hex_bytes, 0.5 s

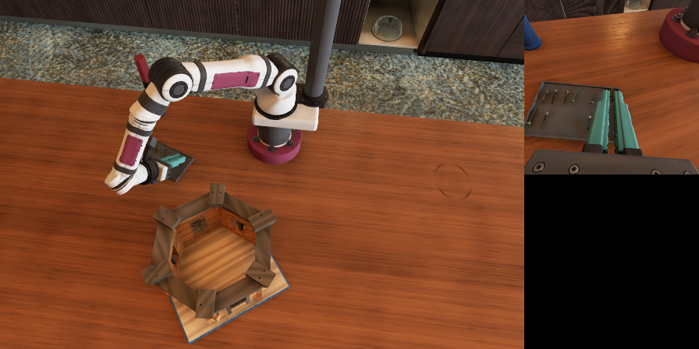R -243 889 612, 36 63 69, 88 0 -47, 6. Camera 936, 0 85 53, 100 0 0

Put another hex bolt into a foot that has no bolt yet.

9A3A6637C7F84677F2FFF
